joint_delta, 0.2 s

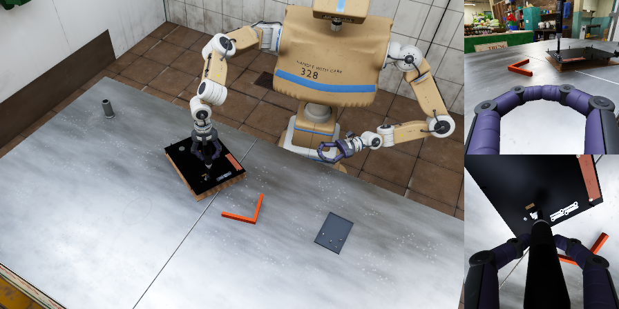R joints 114 24 -132 52 -73 38 9, 514 -363 170, 1 6 -100, -31 95 5, 22, tips 0 -19 145, 0 20 146. L joints 30 45 -94 117 32 0 122, 340 36 106, 57 -82 -3, -82 -57 0, 0, tips 0 6 130, 0 -4 130. Torso joints 447. Base. Camera 1410 -16 1270, -64 -18 -75, -27 96 0

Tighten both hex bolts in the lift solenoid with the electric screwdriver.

R499501501501502498499485t500529485i500459476 Lt500495497i500507496 B500500500
